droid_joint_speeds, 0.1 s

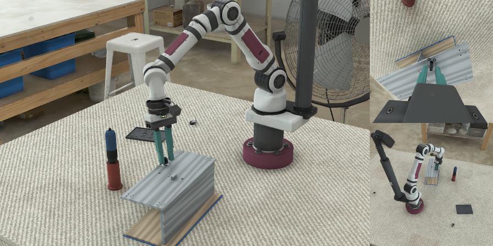R joints 19 31 95 -5 64 67, 415 -99 152, 6 16 -99, -93 36 0, 20. Camera 1475 824 887, -71 -57 -41, -61 79 -3

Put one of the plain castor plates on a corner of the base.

[0.00, 0.01, 0.01, 0.01, -0.02, 0.00, 0.75]
